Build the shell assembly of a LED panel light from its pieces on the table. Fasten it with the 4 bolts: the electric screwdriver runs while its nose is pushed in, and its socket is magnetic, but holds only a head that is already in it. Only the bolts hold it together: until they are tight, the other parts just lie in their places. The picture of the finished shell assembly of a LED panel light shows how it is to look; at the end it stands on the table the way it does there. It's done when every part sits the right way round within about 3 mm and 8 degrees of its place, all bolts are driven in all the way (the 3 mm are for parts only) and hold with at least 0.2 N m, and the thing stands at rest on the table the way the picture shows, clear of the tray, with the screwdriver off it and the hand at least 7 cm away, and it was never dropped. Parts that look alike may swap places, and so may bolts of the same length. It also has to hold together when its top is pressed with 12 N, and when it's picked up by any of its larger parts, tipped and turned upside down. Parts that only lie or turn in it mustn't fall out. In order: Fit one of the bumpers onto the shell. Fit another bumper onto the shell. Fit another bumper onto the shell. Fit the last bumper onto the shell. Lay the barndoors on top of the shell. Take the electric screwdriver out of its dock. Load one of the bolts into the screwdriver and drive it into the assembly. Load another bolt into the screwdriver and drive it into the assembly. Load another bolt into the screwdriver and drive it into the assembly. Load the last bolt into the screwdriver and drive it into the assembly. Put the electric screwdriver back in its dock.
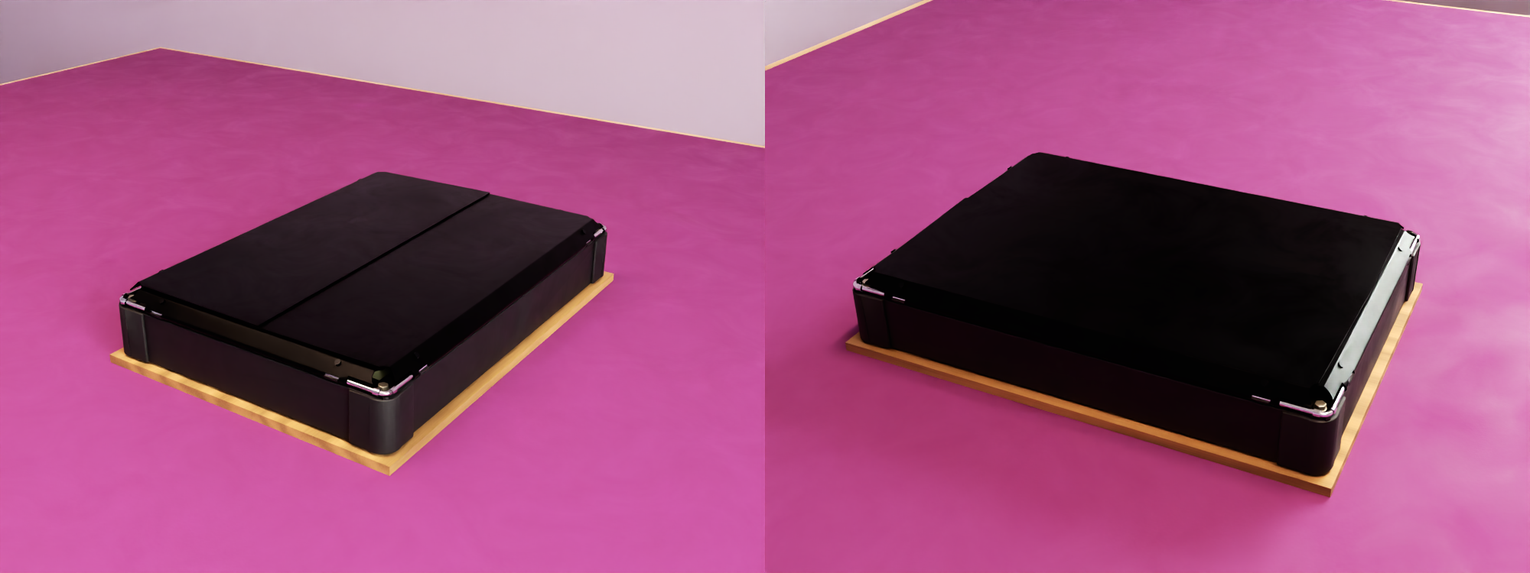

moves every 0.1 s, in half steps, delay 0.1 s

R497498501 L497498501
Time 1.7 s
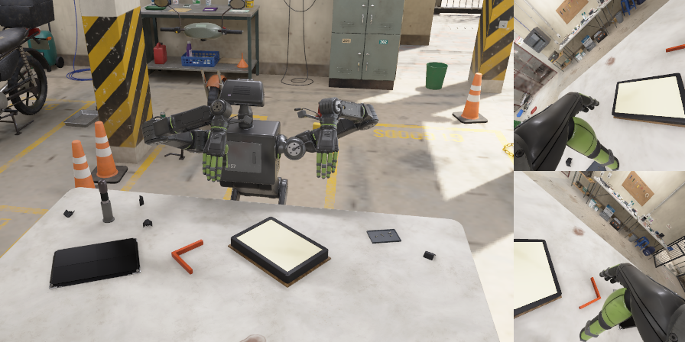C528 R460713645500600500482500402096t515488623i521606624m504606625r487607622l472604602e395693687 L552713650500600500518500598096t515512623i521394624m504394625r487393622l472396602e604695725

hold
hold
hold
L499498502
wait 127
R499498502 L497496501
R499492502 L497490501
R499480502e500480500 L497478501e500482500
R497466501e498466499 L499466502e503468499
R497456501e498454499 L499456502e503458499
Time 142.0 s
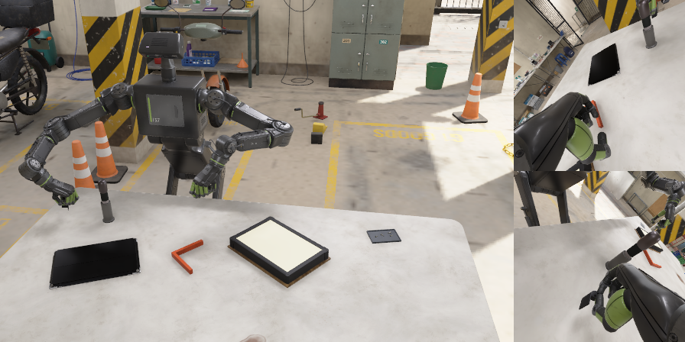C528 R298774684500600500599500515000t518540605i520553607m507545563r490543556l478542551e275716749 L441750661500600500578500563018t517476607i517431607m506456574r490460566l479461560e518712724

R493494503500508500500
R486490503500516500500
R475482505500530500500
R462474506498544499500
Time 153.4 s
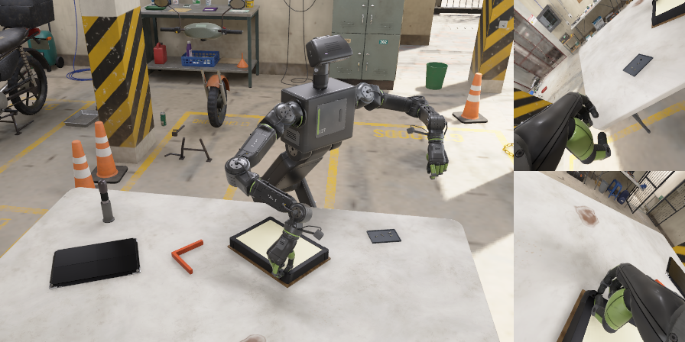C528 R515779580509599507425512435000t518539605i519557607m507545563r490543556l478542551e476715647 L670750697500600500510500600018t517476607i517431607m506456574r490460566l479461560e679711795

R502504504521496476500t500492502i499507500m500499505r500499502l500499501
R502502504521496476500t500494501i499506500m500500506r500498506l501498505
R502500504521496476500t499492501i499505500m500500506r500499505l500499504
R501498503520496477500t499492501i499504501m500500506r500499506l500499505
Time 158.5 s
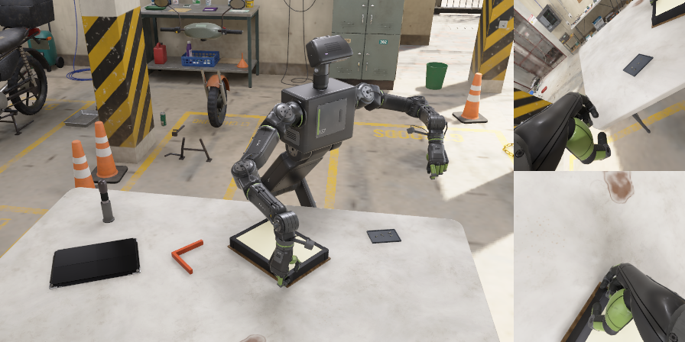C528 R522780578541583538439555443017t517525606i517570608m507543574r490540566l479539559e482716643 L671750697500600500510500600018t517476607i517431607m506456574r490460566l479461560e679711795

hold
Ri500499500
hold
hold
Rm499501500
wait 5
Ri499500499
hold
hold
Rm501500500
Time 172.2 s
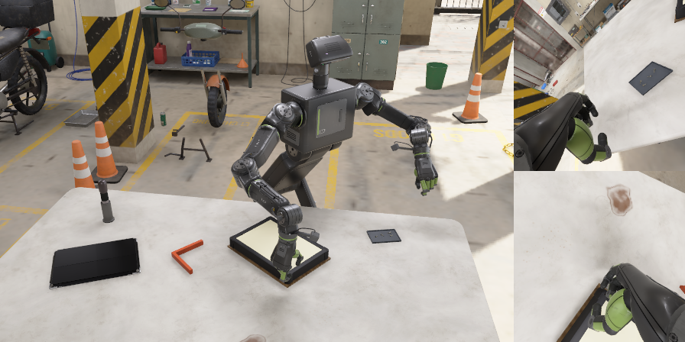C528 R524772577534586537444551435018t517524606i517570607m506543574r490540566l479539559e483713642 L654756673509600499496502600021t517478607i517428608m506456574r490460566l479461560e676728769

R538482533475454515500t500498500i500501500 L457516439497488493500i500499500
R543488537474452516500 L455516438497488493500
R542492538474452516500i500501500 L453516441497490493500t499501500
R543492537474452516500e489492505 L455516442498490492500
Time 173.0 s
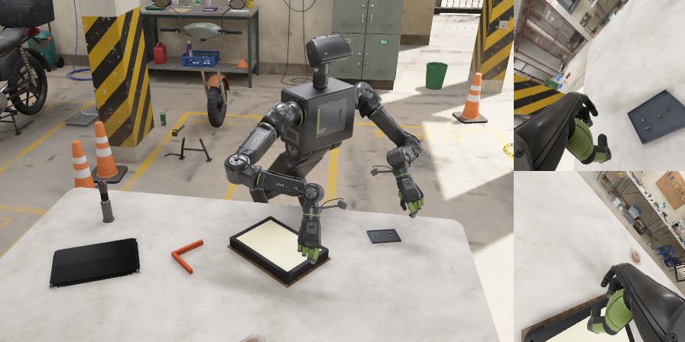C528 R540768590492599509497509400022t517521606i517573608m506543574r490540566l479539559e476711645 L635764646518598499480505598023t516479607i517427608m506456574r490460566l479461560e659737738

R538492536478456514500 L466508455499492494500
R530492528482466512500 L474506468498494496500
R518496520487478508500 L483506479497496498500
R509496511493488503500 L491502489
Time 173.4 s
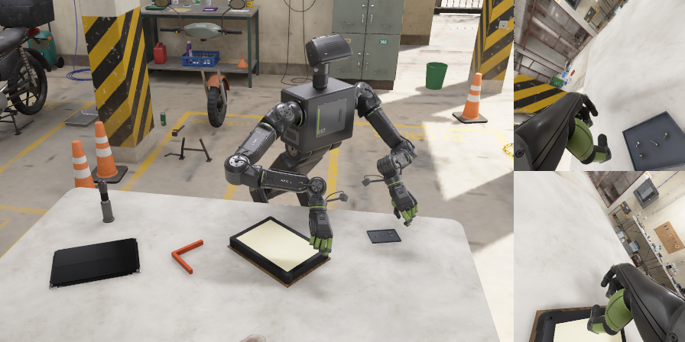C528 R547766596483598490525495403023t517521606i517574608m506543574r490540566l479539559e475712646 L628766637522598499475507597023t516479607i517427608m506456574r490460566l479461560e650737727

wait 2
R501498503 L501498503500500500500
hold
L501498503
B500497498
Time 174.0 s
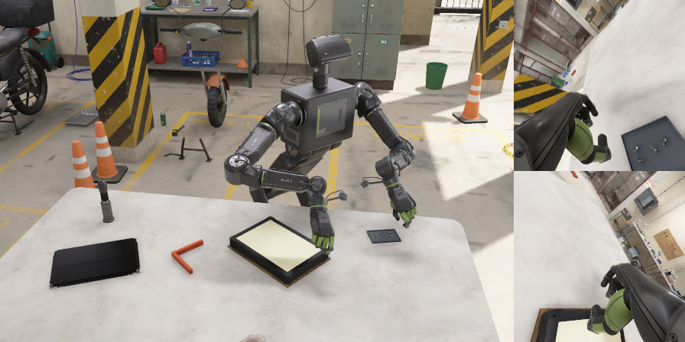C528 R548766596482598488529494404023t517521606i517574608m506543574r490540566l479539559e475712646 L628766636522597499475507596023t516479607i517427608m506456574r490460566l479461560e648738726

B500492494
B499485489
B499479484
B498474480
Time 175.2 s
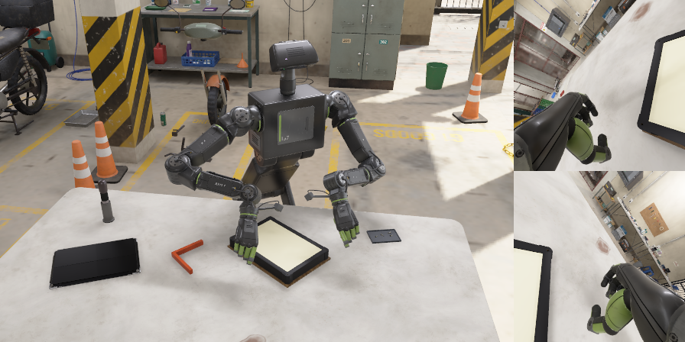C528 R478766584480598492507494400023t517521606i517574608m506543574r490540566l479539559e422712648 L565766605522597494496507600023t516479607i517427608m506456574r490460566l479461560e608738691

B495439453
B495437452
B495437452
B494436451
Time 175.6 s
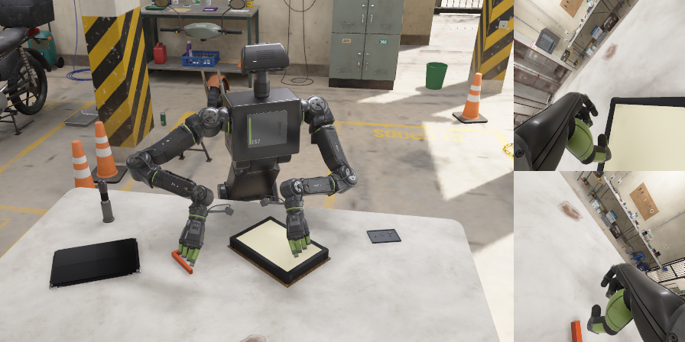C528 R432767584479598495493494400023t517521606i517574608m506543574r490540566l479539559e386712655 L521766592521597491510507599023t516479607i517427608m506456574r490460566l479461560e576738672

B494437451
B495438452
B495439454
B495441455
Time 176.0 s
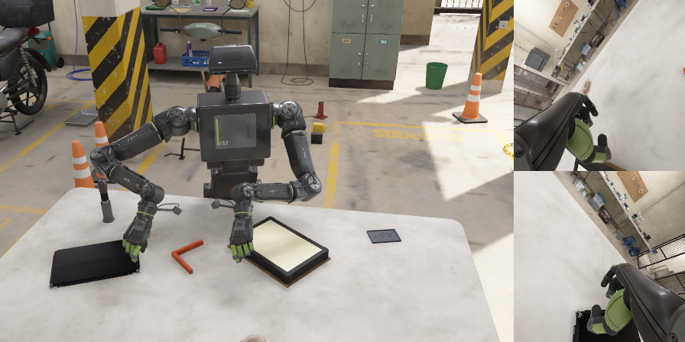C528 R385766591479598498479494402023t517521606i517574608m506543574r490540566l479539559e350712668 L475766586519597488524507597023t516479607i517427608m506456574r490460566l479461560e541738657

B495444457
B496447459
B496450462
B497454465
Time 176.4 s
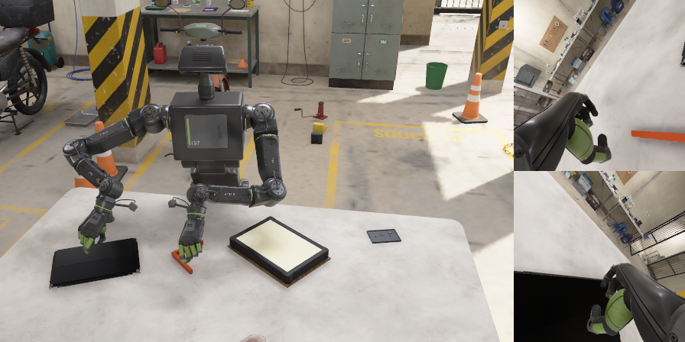C528 R345766602479598501467494406023t517521606i517574608m506543574r490540566l479539559e319712684 L433766587517597486537507593023t516479607i517427608m506456574r490460566l479461560e507738648

B497458469
B498464473
B498469476
B498474480
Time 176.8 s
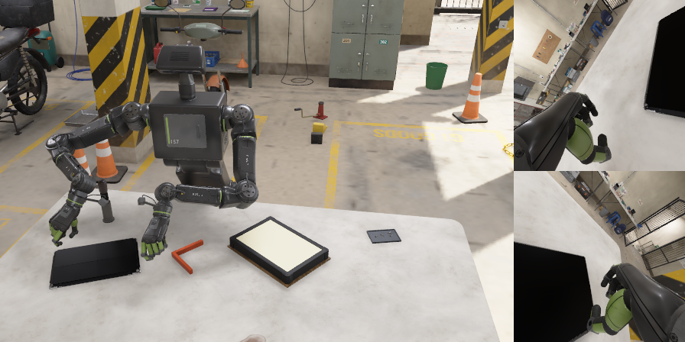C528 R318767614479598503458494409023t517521606i517574608m506543574r490540566l479539559e298712698 L404766590516597484545507589023t516479607i517427608m506456574r490460566l479461560e482738644

B499480484
B499485489
B499491493
hold
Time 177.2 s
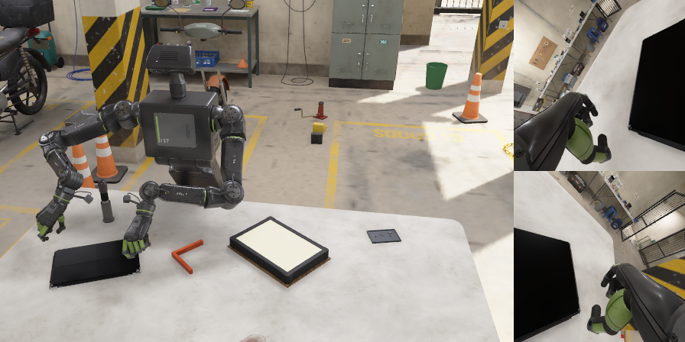C528 R305766620479598504454494411023t517521606i517574608m506543574r490540566l479539559e288712706 L390766593515597484549507587023t516479607i517427608m506456574r490460566l479461560e468738643

hold
hold
hold
hold
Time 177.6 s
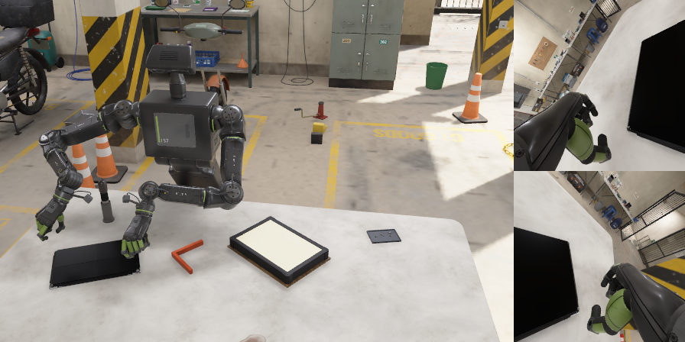C528 R305766620479598504454494411023t517521606i517574608m506543574r490540566l479539559e287712707 L390766593515598484549507587023t516479607i517427608m506456574r490460566l479461560e467738643

hold
hold
hold
hold
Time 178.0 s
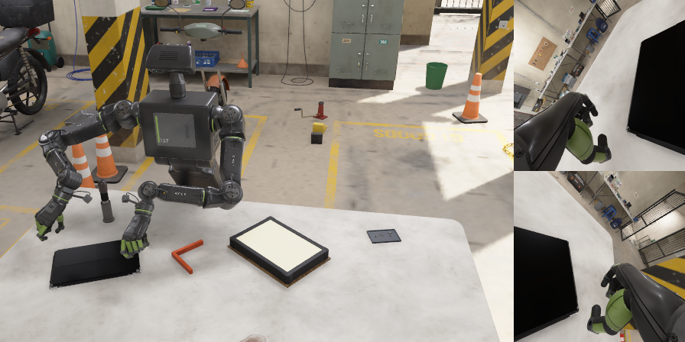C528 R305766620479598504454494411023t517521606i517574608m506543574r490540566l479539559e287712707 L390766593515597484549507587023t516479607i517427608m506456574r490460566l479461560e467738643

hold
hold
R499502504 L499504502
R493512510500502500500 L494512505
R486526517 L485526507500502500500
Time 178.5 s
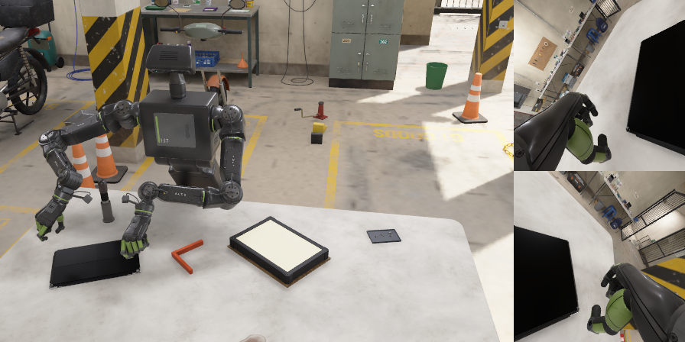C528 R305767621479598504454494411023t517521606i517574608m506543574r490540566l479539559e287712707 L389767593515597484549507587023t516479607i517427608m506456574r490460566l479461560e467738643

R481538524499504502500 L477540509500504500500
R481542524 L479542510500504500500
R486534517500502500500 L484532509
R493520510500502500500 L492520504499502502500
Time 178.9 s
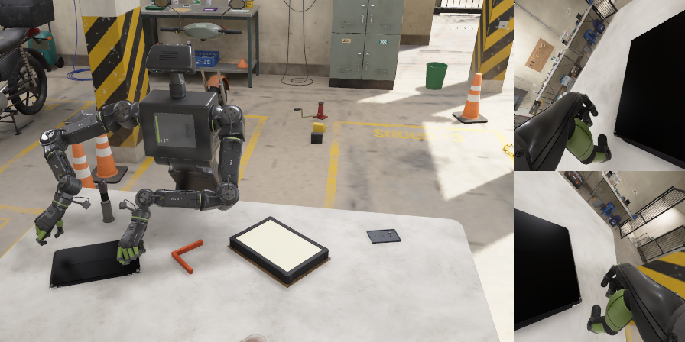C528 R300776625479598504452493413023t517521606i517574608m506543574r490540566l479539559e287713711 L385775594515597484551506586023t516479607i517427608m506456574r490460566l479461560e464740645

R499508504
L501500503
hold
hold
hold
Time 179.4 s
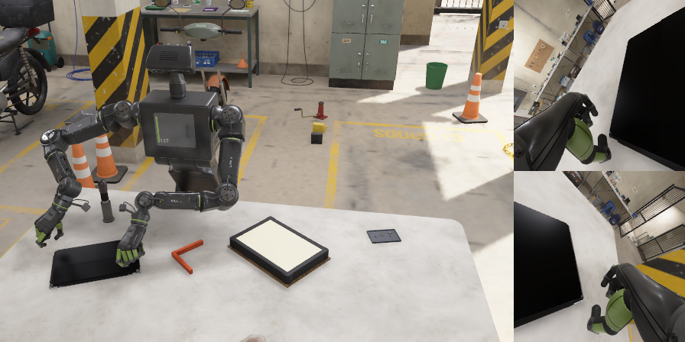C528 R300778626479598504451493413023t517521606i517574608m506543574r490540566l479539559e287713712 L384778595515598483551507585023t516479607i517427608m506456574r490460566l479461560e463741646

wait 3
R503498502 L504500501
R506504502 L509506501
R510514500 L512514503
R515524496 L515524503500498500500
R518530495500498500500 L518532502
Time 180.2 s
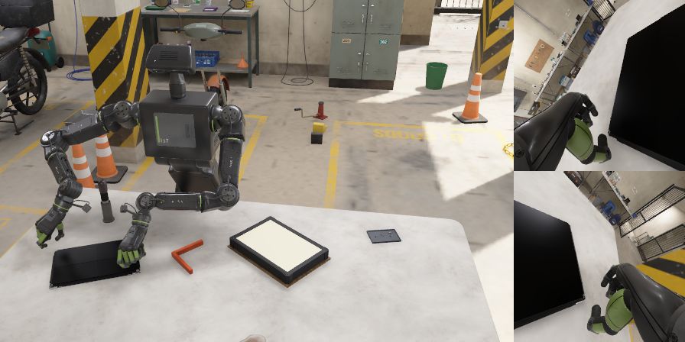C528 R300779625479598504451493413023t517521606i517574608m506543574r490540566l479539559e287714711 L385779595514598483552507585023t516479607i517427608m506456574r490460566l479461560e464742647

R513532499 L515534503
R509530501 L509528501
R504522501 L504522501
R502514501 L503516502
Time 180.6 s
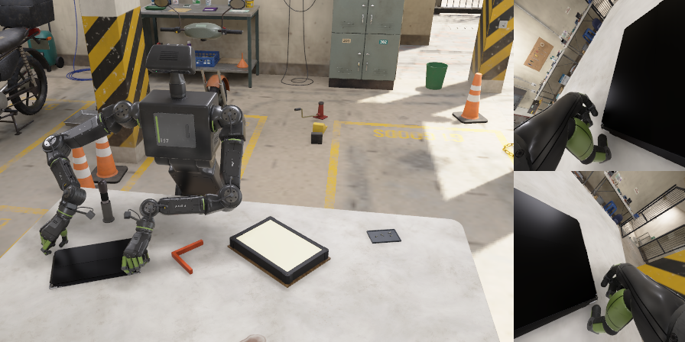C528 R303786625479598504452493413023t517521606i517574608m506543574r490540566l479539559e289718709 L387786595515598483551507586023t516479607i517427608m506456574r490460566l479461560e466744649

R500506500 L501508503
hold
R501500503 Lt501501500
hold
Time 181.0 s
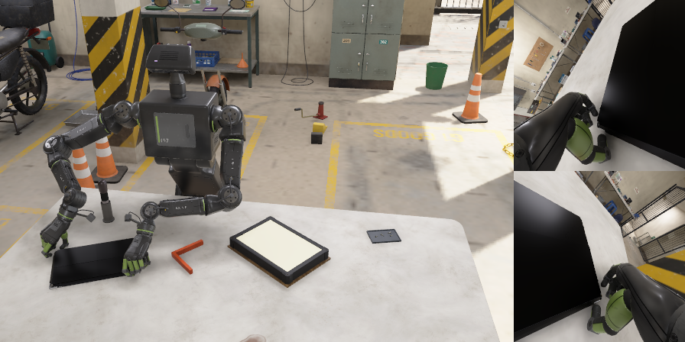C528 R303789625479598504452493413022t517521606i517574608m506543574r490540566l479539559e290719709 L387789595515598483551507586023t516479606i517427608m506456574r490460566l479461560e466745650

Rt500499500 L502500501
Rt499499501
Rt500503501i500497500 Lt501497500i500504500
Rt500504501i500495500 Lt501495500i500505500
Rt500504500i500495500
Rt500503500
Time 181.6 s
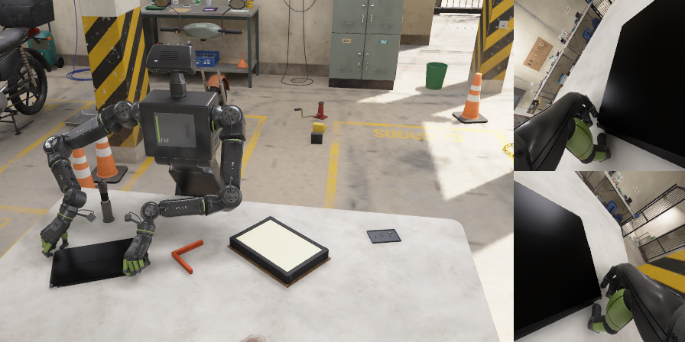C528 R303789625479598504452494413019t517523606i517570608m506543574r490540566l479539559e289719709 L387789595515598484551507586018t516477606i517431608m506456574r490460566l479461560e466745650

R500498500 Lt500500501
Rt500499500i500498499 Lt501500500i500503499m500500499r500500499l500500499
Rt501502499i501495498m500500497r500500497l500500498 Lt501498499i501505498m500500497r500500497l501500497
Rt501503499l501500497 Lm500500497
Ri500497500m500500497r500500497 Lt500498500i500504499m500500497r500500497l501499497
Rt500503500i500497500m501500497r500500497l501501498 Lt500497500i500504499m500500497r500500497
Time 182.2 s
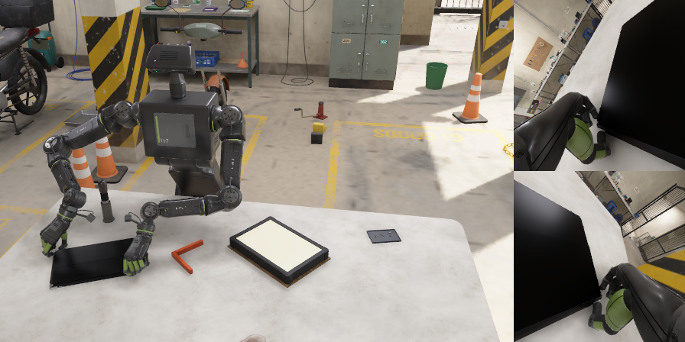C528 R303789625479598504452494413014t517526606i518565606m506543572r490540564l479539558e289719709 L387789595515598484551507586014t517474605i518435607m506456571r490460563l479461557e466745650

Rm501500497r500500497l500500498 Lm500500497r500500497l500500498
Rt501503500i501496499m500500497r500500497l500500498 Lt501497500i501505499m500500497r500500497l500500498
Rt501503499m500500497r500501497l500500498 Lm500500497l500500498
Rt501503499i501495498 Lm500500497r500499498
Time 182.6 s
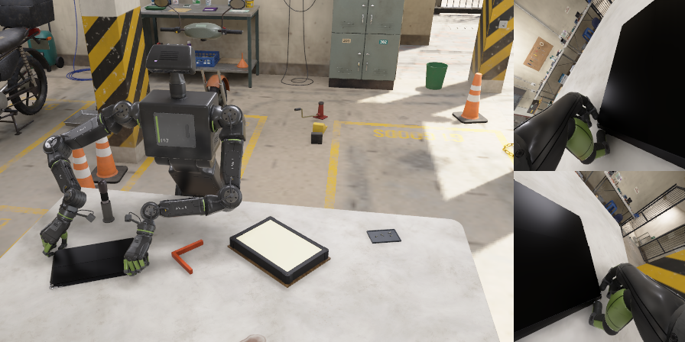C528 R303789625479598504452493413011t517528606i518564607m507543568r490540560l479540555e289719709 L388789595515598484551507586011t517472606i518436607m506456568r490460560l479461554e466745650

Rm500501498l500501499 Ll500499499
Rt501503499r500501499 Lt501498499m500499499r499499499
Rt501504499i501494498l500501499 Lm500499499r499499499l500499499
Rm500501499r500501499l500501499 Lm500499498
Rm500501498r500501499l500501499 Lr500499499l500499499
R504496501r500501498l500501499 L499496502r500499499
R506492499 L499492502r500499499
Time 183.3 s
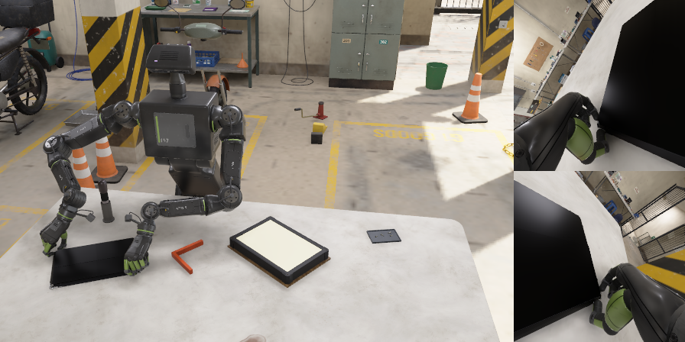C528 R302789625479598504452493413010t517529606i518563608m506545564r490542557l479542552e289719709 L388789595515598484551507586010t517471606i518437608m506455563r490458557l479459552e466745650

R506484499t501504498i501494498l500500499 L500484500l500500499
R504474501 L499474502t501497499i501506498
R504466501t501505498 L498466503e499488487
R504466501 L498466503
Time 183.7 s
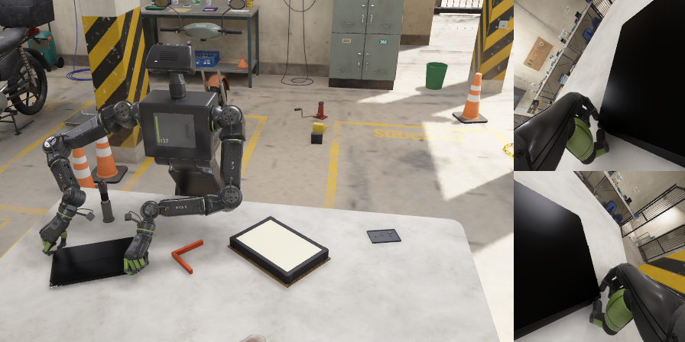C528 R302787625479598504452493413009t517530607i518562608m506545563r490543556l478542551e289718710 L388787595515598484551507586010t517470606i518437608m506455563r490457556l478458551e466745649

R504472501i501494497 L499472502t501497498
R507480500 L499480502
Rm500500499
hold
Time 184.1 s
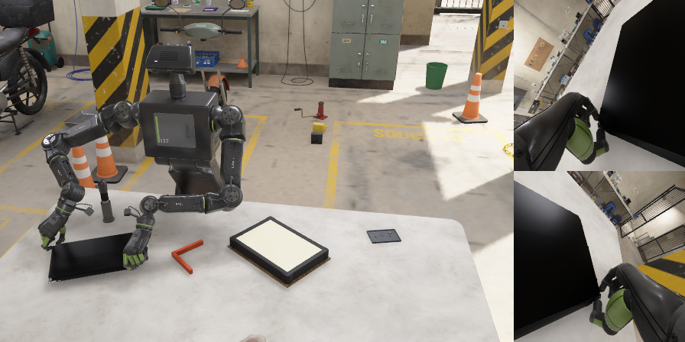C528 R302782625479598504452493413008t517530607i518562608m506545563r490543556l478542551e288716710 L388782595515597484551507586009t517470606i518438608m506455563r490457556l478458551e467743648

Lt501496498i501507497
hold
hold
Lt501495498
Lt502495498
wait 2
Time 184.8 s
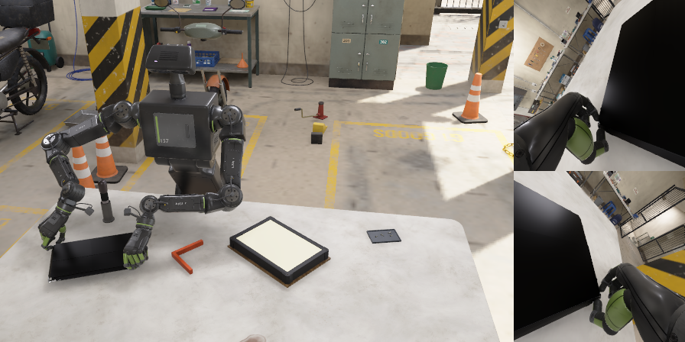C528 R302782625479598504452493413008t517530607i518562608m506545562r490543556l478542551e288716710 L388782595515597484551507586008t517470607i518438609m506455563r490457556l478458551e467743648

Li502507496
hold
Li501507496
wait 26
Rt500504497
hold
hold
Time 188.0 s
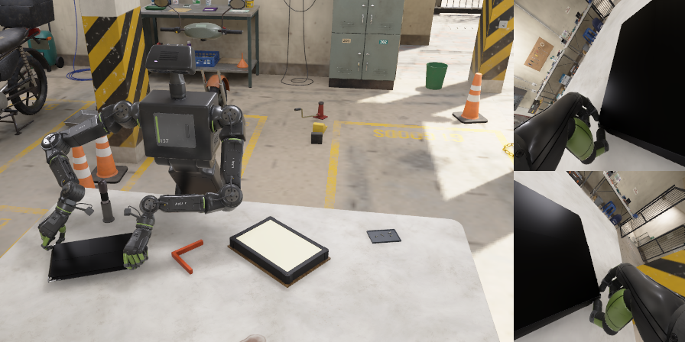C528 R302782625479598504452493413008t517530607i518562608m506545562r490543556l478542551e288716710 L388782595515597484551506586008t517469607i518439609m506455563r490457556l478458551e467743648

hold
hold
hold
hold
hold
hold
hold
hold
hold
hold
hold
hold
hold
hold
hold
hold
hold
hold
hold
Li501507496
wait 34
L496492502t502496499
R507486500 L498484503
R507474500 L498474503
R506454499 L497454505t502495498i501508495
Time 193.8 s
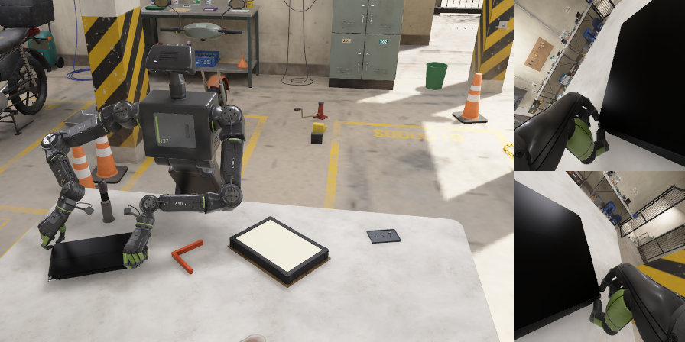C528 R302780625479598504452493413008t517531607i518562608m506545562r490543556l478542551e288716710 L388781595515598484551506586008t517469607i518439609m506455563r490457556l478458551e467743647

R504436501e491472499 L497436505
R507426500500500500500 L498424503
R514424497 L501420498
R527432496500502500500 L511430491499504502500
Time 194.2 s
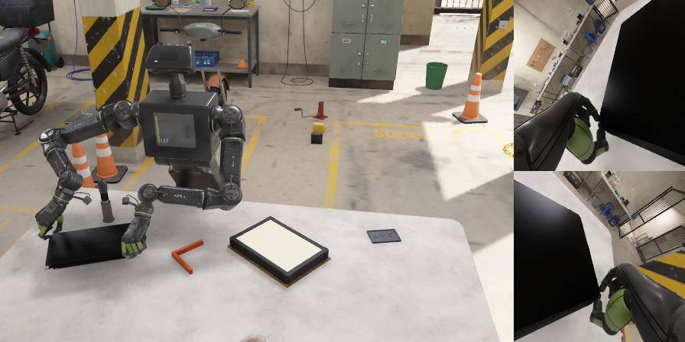C528 R302768625478598504451493413008t517531607i518562608m506545562r490543556l478542551e286711711 L388768595515597484551507586007t517469607i518439609m506455563r490457556l478458551e466740645

R542444495500506500500 L524444480499508502500
R562462494500510500500 L539462468500512500500
R578476495501514498500 L552474456500514500500e549476485
R590486496501516498500 L558484450499516502500
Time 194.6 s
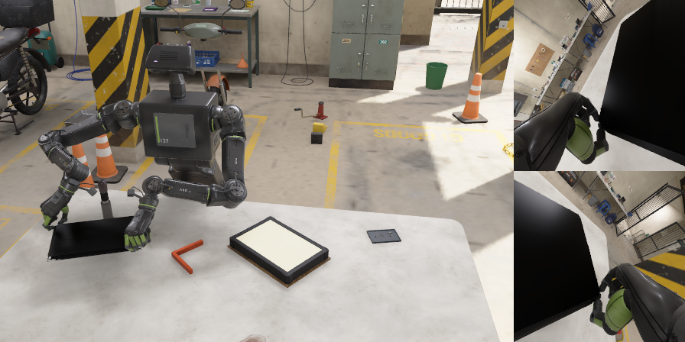C528 R311759624478597505446493416008t517531607i518562608m506545562r490543556l478542551e287712705 L395759589515597483556506583007t517469607i518439609m506455563r490457556l478458551e471735641

R594488494500516500500 L559484449499518502500
R594490494500516500500e552534420 L558486450499518502500
R594490494500516500500 L557486449499518502500
R589490493500516500500e550494416 L552488453499518502500
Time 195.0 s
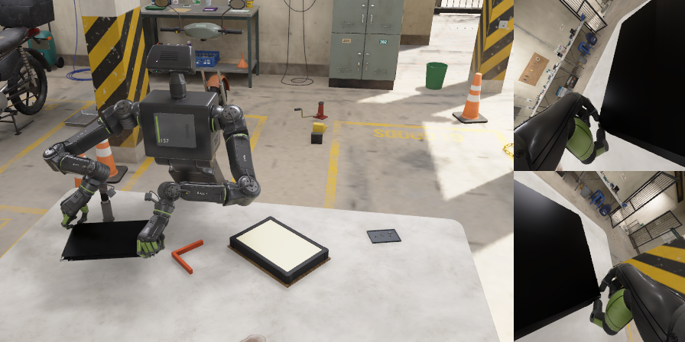C528 R329757623479598508436493423008t517531607i518562608m506545562r490543556l478542551e296720690 L408758578512597481566506575007t517469607i518439609m506455563r490457556l478458551e483731639

R584490494501514498500e536438408 L547490457499516502500
R582486493501514498500e538404402 L545490458499516502500
R589484490500516500500t501504498e559404400 L548488455499516502500
R597484489500516500500e578416403 L553486451498518503500
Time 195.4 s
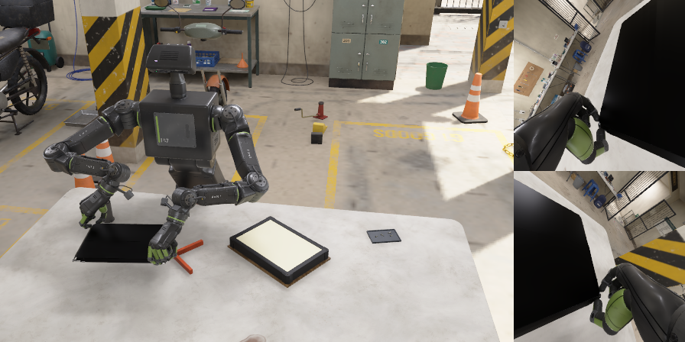C528 R346756622481597511428493431008t517531607i518562608m506545562r490543556l478542551e305711672 L419757567510597480574506567007t517469607i518439609m506455563r490457556l478458551e490726639

R600486488500516500500e589432416 L556486453498518503500
R596488491498518499500e595448432 L553486458499518502500
R590488489498516499500e593460445 L547484459499516502500
R578490488499514497500e584468458 L538484465499514502500
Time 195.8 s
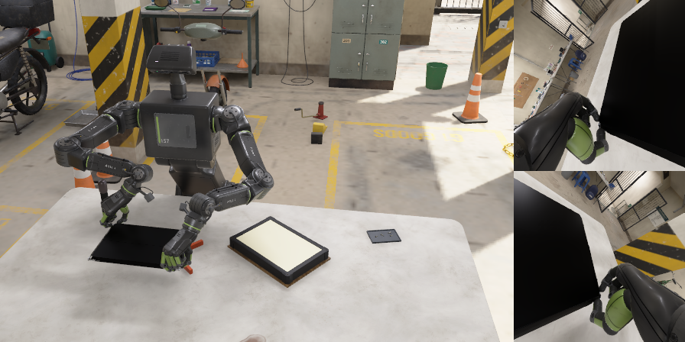C528 R366754620481597513420492441008t517531607i518562608m506545562r490543556l478542551e322696655 L432755556507598479582506557007t517469607i518440609m506455563r490457556l478458551e494722638

R559494492501510498500e565476472 L526492479500512500500
R538490494498506499500t501504497e546476483 L512486486
R518496498 L501494498
L494494505499502502500
